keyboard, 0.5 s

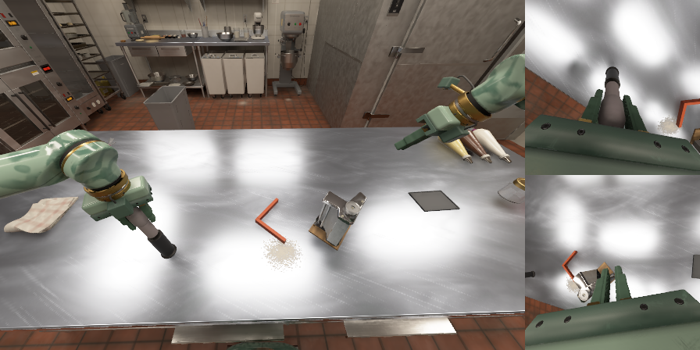R 388 278 404, -32 88 34, 92 21 34, 10. L -312 400 241, 1 100 -1, 87 0 50, 35. Base. Head 0 44. Camera 587, 0 70 72, 100 0 0

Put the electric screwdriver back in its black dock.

L> f1 z22
